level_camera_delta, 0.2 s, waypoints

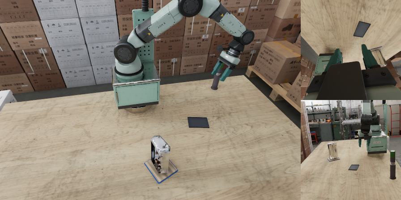R 361 555 844, -38 91 -17, 39 -1 -92, 58. Camera 800, -1 65 76, 100 1 0

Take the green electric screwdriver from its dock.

R524499546504504489500
